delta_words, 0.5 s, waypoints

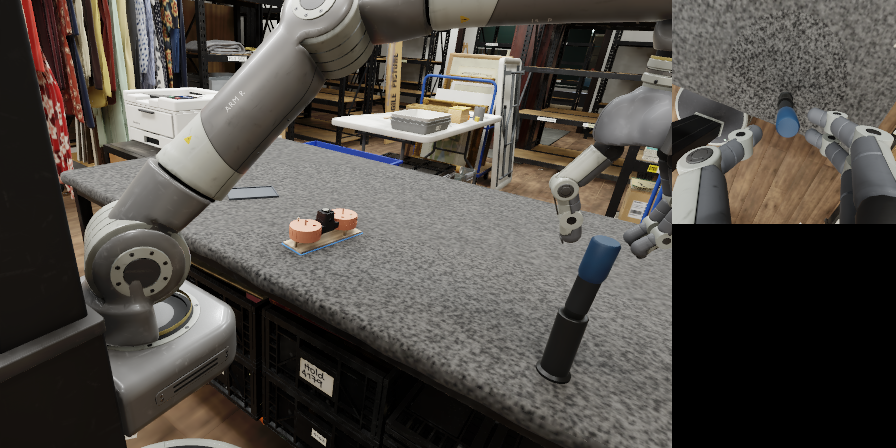R 353 189 459, 0 100 8, 95 3 -30, 58, tips 0 -42 176, 30 39 178, 0 39 178, -30 123 159. Base. Camera 427, 3 40 92, 100 -7 0

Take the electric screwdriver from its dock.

R left 2 down 54 away 2 open 1t500501500i500500500m500499500r500502498 B500500500
